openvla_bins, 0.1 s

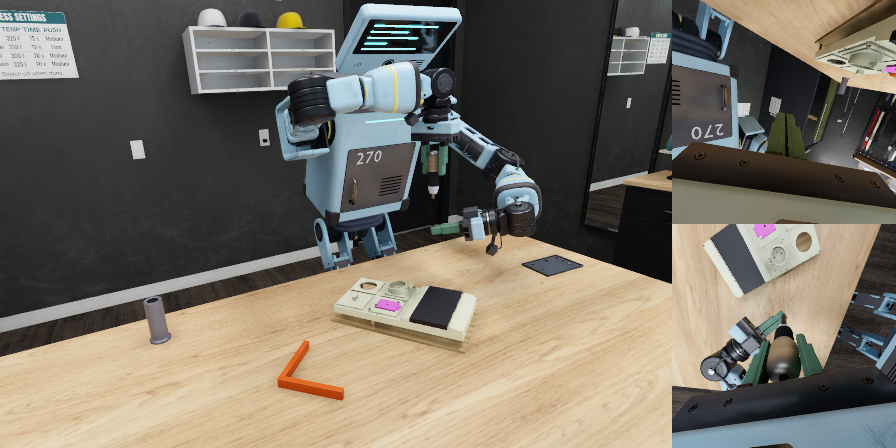R 252 -140 1020, 5 95 31, -76 -17 63, 34. L 269 15 1068, -92 13 36, -31 31 -90, 1. Base. Camera 1294, -5 -95 -31

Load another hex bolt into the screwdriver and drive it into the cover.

128 127 129 127 103 120 0 128 128 128 128 128 128 0 128 128 128
